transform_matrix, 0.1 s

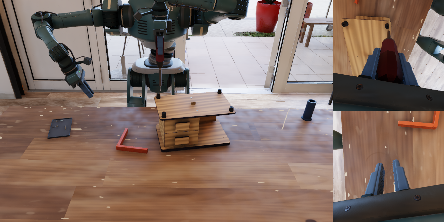R 390 -277 188, -8 44 -89, 98 18 0, 18. L 378 29 383, 0 0 -100, -100 0 0, 31. Base. Camera 1442 70 753, -85 -1 -53, -2 100 0
right matrix: -0.159 0.984 -0.079 0.390 0.879 0.178 0.442 -0.277 0.449 0.000 -0.893 0.188; gripper: 0.018
left matrix: -0.001 -1.000 0.002 0.378 -1.000 0.001 0.002 0.029 -0.002 -0.002 -1.000 0.383; gripper: 0.031
base: 0.000 0.000 0.000

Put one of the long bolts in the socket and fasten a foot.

right matrix: -0.212 0.974 -0.076 0.388 0.915 0.225 0.335 -0.324 0.343 0.001 -0.939 0.164
left matrix: -0.001 -1.000 0.003 0.378 -1.000 0.001 0.001 0.029 -0.001 -0.003 -1.000 0.384; gripper: 0.000
